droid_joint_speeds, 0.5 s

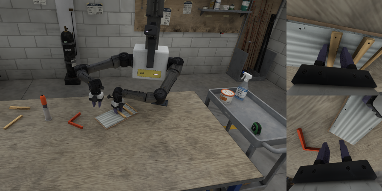R joints 63 66 -61 111 82 -98 42, 465 -368 137, 0 1 -100, 0 100 1, 31. L joints 65 -17 -87 77 64 -94 139, 372 -227 27, 0 0 -100, -73 68 0, 38. Torso joints 241. Base. Camera 1576 2 969, -84 -2 -54, -7 100 6

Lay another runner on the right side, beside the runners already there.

[0.00, 0.00, 0.00, 0.01, 0.00, 0.00, 0.01, 0.68, 0.05, -0.03, 0.07, 0.06, 0.04, -0.10, 0.06, 0.58, 0.000, 0.000, 0.000, 0.000]
